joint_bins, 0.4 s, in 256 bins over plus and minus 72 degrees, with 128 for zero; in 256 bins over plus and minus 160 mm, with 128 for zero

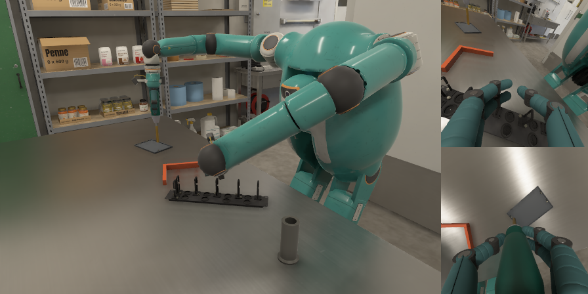R joints 53 91 -38 91 -86 86 -53, 457 -490 939, 5 2 -100, -36 -93 -4, 26, tips 0 -22 145, 12 20 146, -12 22 146. L joints 94 37 -105 65 -9 69 168, 438 -8 864, -53 -71 -47, -85 48 23, 8, tips 0 13 146, 12 -12 147, -12 -13 147. Torso joints 461. Base. Camera 889 732 1259, -48 -80 -36, -85 52 -2

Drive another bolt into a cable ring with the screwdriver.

122 134 131 126 136 120 170 21 128 128 128 128 128 128 128 128 128 128 128 128 128 128 128 128 17 128 128 128 128 128 128 128 128 128 128 128 128 128
